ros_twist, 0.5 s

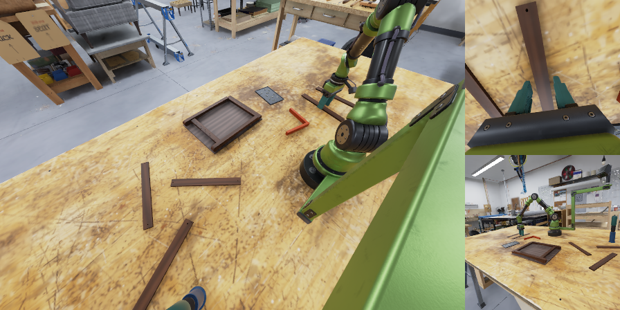R 195 -371 20, 0 0 -100, 18 98 0, 44. Camera 32 450 536, 41 -40 -82, -69 -72 0

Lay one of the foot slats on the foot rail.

twist: {linear: {x: 0.000, y: 0.000, z: -0.009}, angular: {x: 0.00, y: 0.00, z: 0.00}}
gripper: {position: 0.044}
